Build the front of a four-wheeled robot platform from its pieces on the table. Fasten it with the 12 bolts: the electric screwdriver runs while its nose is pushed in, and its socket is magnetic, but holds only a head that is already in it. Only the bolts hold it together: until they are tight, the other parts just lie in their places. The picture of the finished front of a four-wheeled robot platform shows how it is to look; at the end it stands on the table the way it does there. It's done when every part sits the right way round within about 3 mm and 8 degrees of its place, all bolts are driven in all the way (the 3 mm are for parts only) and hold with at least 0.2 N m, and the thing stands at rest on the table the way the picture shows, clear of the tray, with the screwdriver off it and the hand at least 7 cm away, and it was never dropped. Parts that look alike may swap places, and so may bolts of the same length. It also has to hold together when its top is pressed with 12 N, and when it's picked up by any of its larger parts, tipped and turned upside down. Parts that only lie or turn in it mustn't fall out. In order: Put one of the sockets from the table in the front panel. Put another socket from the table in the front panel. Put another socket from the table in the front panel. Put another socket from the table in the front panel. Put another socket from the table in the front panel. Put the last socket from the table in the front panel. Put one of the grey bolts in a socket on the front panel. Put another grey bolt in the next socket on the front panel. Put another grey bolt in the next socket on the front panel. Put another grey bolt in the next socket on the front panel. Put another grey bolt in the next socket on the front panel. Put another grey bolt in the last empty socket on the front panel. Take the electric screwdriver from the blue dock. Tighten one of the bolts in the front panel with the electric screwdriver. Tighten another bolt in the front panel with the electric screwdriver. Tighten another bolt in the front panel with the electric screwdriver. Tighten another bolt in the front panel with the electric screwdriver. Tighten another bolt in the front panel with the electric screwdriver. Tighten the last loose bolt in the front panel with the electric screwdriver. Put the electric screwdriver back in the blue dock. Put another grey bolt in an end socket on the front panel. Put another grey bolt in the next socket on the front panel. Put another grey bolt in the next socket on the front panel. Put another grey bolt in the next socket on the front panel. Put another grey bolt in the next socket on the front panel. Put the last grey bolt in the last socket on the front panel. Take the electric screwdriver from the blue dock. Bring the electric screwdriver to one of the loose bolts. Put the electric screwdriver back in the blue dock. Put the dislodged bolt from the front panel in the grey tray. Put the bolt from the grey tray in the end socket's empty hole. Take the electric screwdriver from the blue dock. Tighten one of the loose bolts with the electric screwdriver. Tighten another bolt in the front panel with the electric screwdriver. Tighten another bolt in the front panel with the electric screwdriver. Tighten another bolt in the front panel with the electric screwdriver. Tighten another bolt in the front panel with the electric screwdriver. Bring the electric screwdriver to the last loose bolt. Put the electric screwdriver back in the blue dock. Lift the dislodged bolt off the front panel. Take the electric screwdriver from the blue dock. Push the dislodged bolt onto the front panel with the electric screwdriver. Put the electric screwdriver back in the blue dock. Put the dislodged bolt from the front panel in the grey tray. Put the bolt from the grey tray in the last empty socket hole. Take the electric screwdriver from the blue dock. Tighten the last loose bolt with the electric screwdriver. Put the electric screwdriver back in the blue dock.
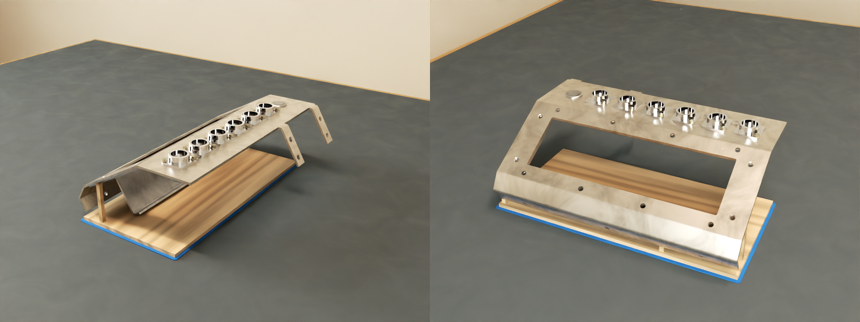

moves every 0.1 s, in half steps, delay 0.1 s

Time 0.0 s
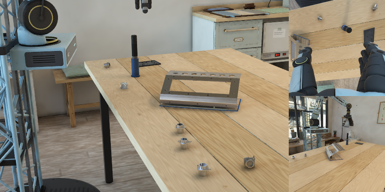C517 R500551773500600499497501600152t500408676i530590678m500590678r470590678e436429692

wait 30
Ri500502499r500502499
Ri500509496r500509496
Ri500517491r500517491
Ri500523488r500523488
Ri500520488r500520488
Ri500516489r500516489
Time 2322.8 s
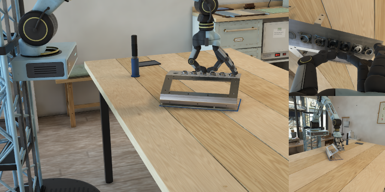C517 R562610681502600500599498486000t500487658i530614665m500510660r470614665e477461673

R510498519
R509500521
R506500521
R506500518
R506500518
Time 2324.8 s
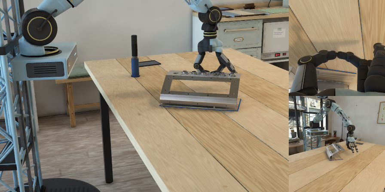C517 R573628728502600499599498487000t500487658i530614666m500510660r470614665e491480697

R476520563501498498500
R469512565504496498500
R465504564508492496500
R461500562510490498500
R460498560511488496500
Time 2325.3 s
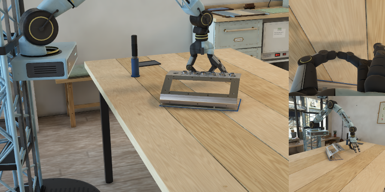C517 R565632745504600503600497491000t500487658i530614666m500510660r470614665e489482706

R463498563513486497500
R463498563513486497500
R464498561514484499500
R461498562517482498500
R461498562517482498500
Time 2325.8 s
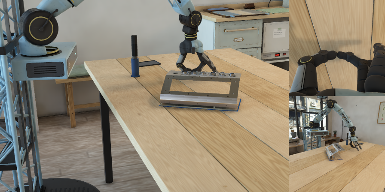C517 R555632763504599515600495505000t500487658i530614666m500510660r470614665e487479706

R463500560517482498500
R463500563518482500500
R464500561520482501500
R464500559519480503500
R464500559519480503500
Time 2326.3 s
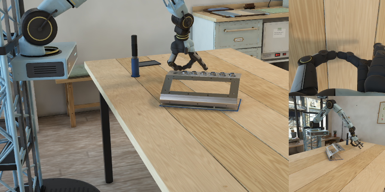C517 R544631780501595531598492521000t500487658i530614666m500510660r470614665e490480701

R464500559520480501500
R464500559520478504500
R466500560520478504500
R467502558520480504500
R467504558520480507500
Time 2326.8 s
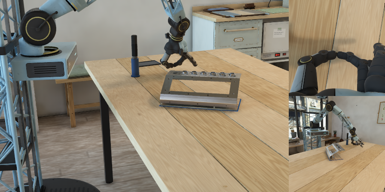C517 R534631797491589545592489538000t500487658i530614666m500510660r470614665e497488694

R466502560520480507500
R466502560519480505500
R463500563518480507500
R466502563518480507500
R467502564516480508500
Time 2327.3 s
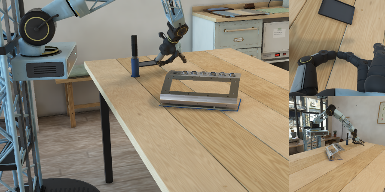C517 R524631814477580556584487553000t500487658i530614666m500510660r470614665e506502691

R467500564516482508500
R466500563516484508500
R466502560515484507500
R466502560512484507500
R463504563512486507500e511566527
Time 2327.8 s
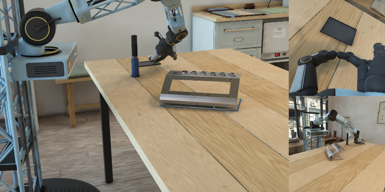C517 R515631831462570561575484565000t500487658i530614666m500510660r470614665e512519695

R463506563512488507500
R463506563510488506500
R464506561509490505500
R469510555506494505500
R476512545505496504500
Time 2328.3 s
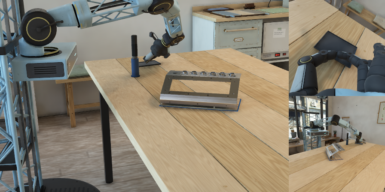C517 R504633848451562561568483572000t500487658i530614666m500510660r470614665e513534705

R479512535
R486512520
R495508509
R499506502
hold
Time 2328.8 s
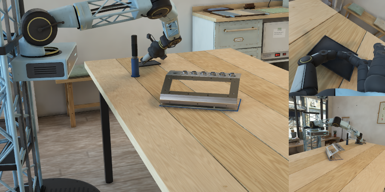C517 R501636854449561561567483572000t500487658i530614666m500510660r470614665e511540712

hold
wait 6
R499500502
R499502502
R497504500
hold
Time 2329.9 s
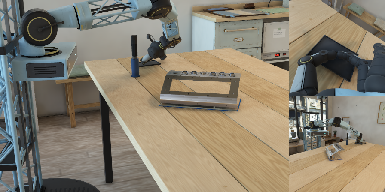C517 R500636854450561562567483572000t500487658i530614666m500510660r470614665e511540712

hold
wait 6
Rm500498500
Rt500501500m500499500
Rt500499500m500500499
Rm500501500
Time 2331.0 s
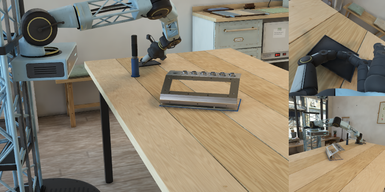C517 R500637854450561562567483572000t500487658i530614666m500510660r470614665e511540712

Rt500499500
Rt500498500m500502500
Rt500497500m500503500
hold
Ri500505496m500502500r500505496
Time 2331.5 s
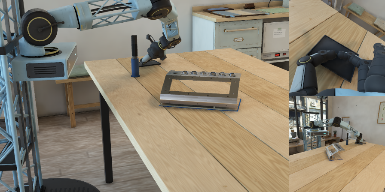C517 R500637854450561562567483572005t500484658i530614666m500513660r470614665e511540712

Ri500508494m500502500r500507494
Ri500509493m500501500r500508493
Ri500507495r500506495
Rr500504497
Ri500502498r500503498
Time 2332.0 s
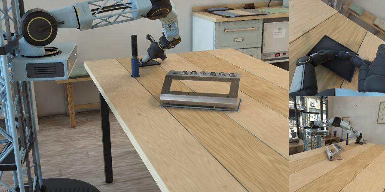C517 R500637854450561562567483572008t500483658i530624658m500515660r470623658e511540712

hold
Ri500502498
Ri500504496
Ri500504496
hold
Ri500504496
Ri500503497
hold
R501494498
R501486498
R500478497i500503497
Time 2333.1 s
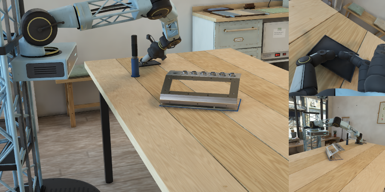C517 R500637854450561562567483572008t500483658i530621660m500515660r470625657e511540712

R500478497497500497500
R508480494490502494500
R511486491480502486500i500503497
R513492487470502477500e461414546
R510496488459504471500
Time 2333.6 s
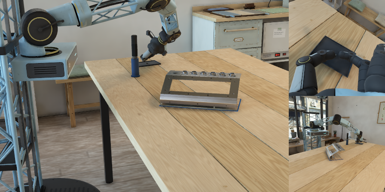C517 R502632853453567557567485572008t500483658i530620661m500515660r470625657e509530714

R512498489454504467500i500503497e423398589
R511494491456504466500
R512496489457504467500i500503497e412436593
R512496492457504467500i500503497
R512498492457504467500i500503497
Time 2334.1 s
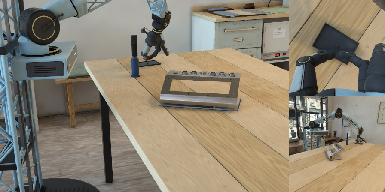C517 R506632848477593529567494574008t500483658i530618663m500515660r470625657e490508735

R512496492460502469500
R509498492470502477500i500505496
R507500495482502485500i500506495
R504500495
Ri500505496
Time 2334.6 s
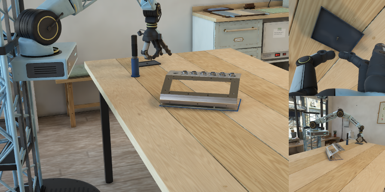C517 R509632846499600501569500573008t500483658i530618663m500515660r470625657e473504752

Ri500505496
Ri500505496
Ri500503497
hold
Ri500502498
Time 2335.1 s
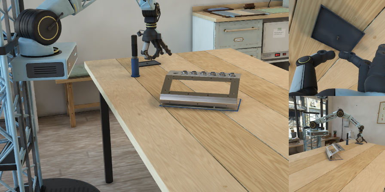C517 R509632846500600500569500573008t500483658i530623659m500515660r470625657e472504753

hold
hold
hold
hold
hold
hold
hold
hold
R500498500
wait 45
R496500502498502499500
R480508517492512494500
R466516534487522487500
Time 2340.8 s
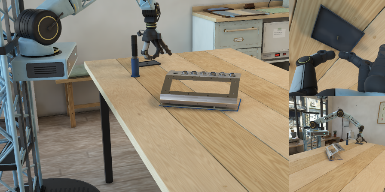C517 R509632846500600500569500572008t500483658i530625657m500515660r470625657e472504753

R461518540487522487500
R469516534492516491500
R485508518497508495500
hold
hold
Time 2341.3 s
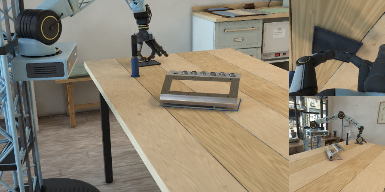C517 R502636854508599491579499561008t500483658i530625657m500515660r470625657e461510765

hold
hold
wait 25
R500502500m500499500
R500510500500502500500t500501499i500497503m500498499r500498502
R500516500i500494505r500496503
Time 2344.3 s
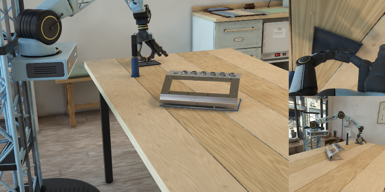C517 R502636854508599491579499561008t500483658i530625657m500515660r470625657e461510765

R501514498m500498499r500495504
R501510498t500501500
R500506497i500496503r500494504
R498506499t500500501i500506495m500501501r500505496
hold
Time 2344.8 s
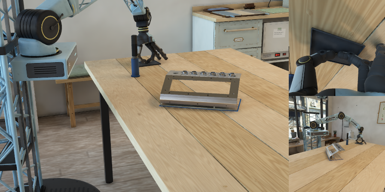C517 R502639854508599491580499560005t500484657i530618662m500512659r470619662e461513766

Ri500507494
hold
Ri500501499
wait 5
Rt500502500m500499500
Rt500505500m500495500
Rt500505500
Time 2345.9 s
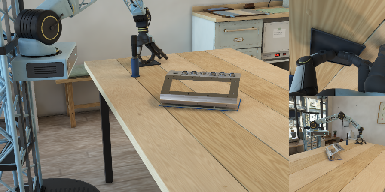C517 R502640854508599491580499560006t500484658i530625657m500513660r470625657e461513766

Rt500505500m500495500
Rt500500499m500499499
Rt500500499i500496503m500498498r500498502
Ri500493505r500496503
Rt500501499i500493506m500497499r500495504
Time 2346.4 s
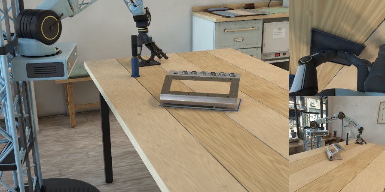C517 R502640854508599491580499560000t500487658i530624657m500510660r470625657e461513766

hold
R500500500i500497503r500494505
Ri500496503
Rr500495504
Rr500498501
